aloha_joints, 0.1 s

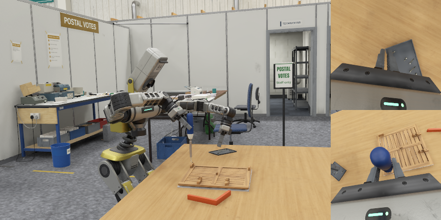R joints 112 41 -94 131 -115 76 -99, 437 -78 235, 68 19 -71, 26 -96 0, 33. L joints 78 62 -83 92 -73 87 -122, 424 285 64, -19 -33 -93, -52 83 -19, 9. Torso joints 310. Base. Camera 1326 -1593 529, -56 82 -12, 83 56 -4
[1.370, 1.090, -1.452, 1.602, -1.272, 1.523, -2.121, 0.08, 1.956, 0.722, -1.647, 2.290, -2.011, 1.325, -1.734, 0.30, 0.310, 0.000, 0.000, 0.000]

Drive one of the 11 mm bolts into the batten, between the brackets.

[1.388, 1.139, -1.472, 1.696, -1.410, 1.526, -2.161, 0.09, 1.958, 0.722, -1.645, 2.292, -2.010, 1.327, -1.733, 0.21, 0.310, 0.000, 0.000, 0.000]
